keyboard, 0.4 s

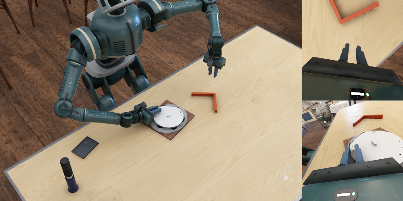R 1 1393 1327, 74 29 61, 64 1 -77, 14. L 306 1334 1531, 0 100 0, -78 0 63, 22. Base. Camera 1432, -2 71 71, 100 2 0

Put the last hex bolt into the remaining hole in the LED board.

R> r3
